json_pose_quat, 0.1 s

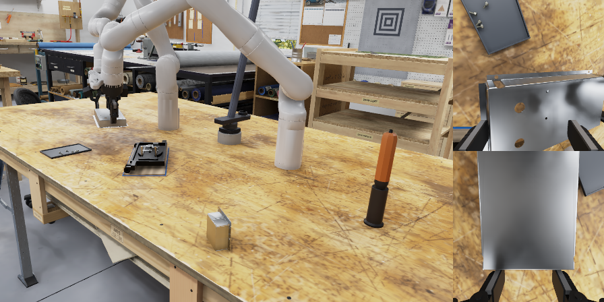R 337 -392 887, 3 6 -100, 91 -41 0, 56. L 409 -235 895, -18 -41 -89, -35 -82 45, 85. Camera 1137 976 1203, -72 -62 -31, -67 74 5
{"right": {"position": [0.337, -0.392, 0.887], "rotation": [0.017, -0.840, -0.542, -0.026], "gripper": 0.056}, "left": {"position": [0.409, -0.235, 0.895], "rotation": [0.224, 0.954, -0.193, -0.049], "gripper": 0.085}}

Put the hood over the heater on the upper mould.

{"right": {"position": [0.346, -0.342, 0.888], "rotation": [0.023, -0.851, -0.523, -0.038]}, "left": {"position": [0.415, -0.207, 0.900], "rotation": [0.233, 0.944, -0.226, -0.055], "gripper": 0.083}}
